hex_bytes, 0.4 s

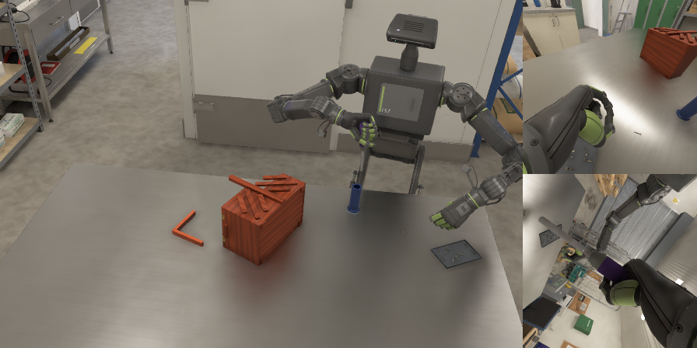R 384 957 1452, 37 19 -91, 92 6 39, 0, tips 36 63 103, 20 36 70, 6 35 70, -9 31 65, -21 38 54. L 603 1196 1349, -46 78 42, 65 -3 76, 0, tips 16 -43 106, 22 -50 108, 7 -44 67, -10 -41 59, -21 -40 54. Base. Camera 2090, 1 60 80, 100 -1 0

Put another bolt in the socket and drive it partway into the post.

77C64450882183074CFFF8008008008008008008008008008008008008008008007277867BB95749A5E2FFF800800800800800800800800800800800800800800800800800800
